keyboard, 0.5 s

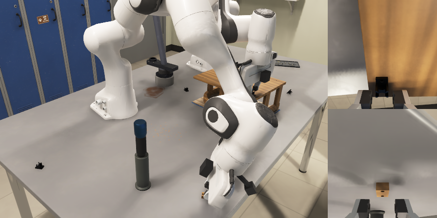R 124 590 617, -42 91 7, -17 0 -99, 28. L 337 461 1013, 0 100 0, 74 0 67, 23. Camera 620, 0 47 88, 100 0 0

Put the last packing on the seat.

R> a5 f10 L> d45 r29 w40 i5 q1 j5
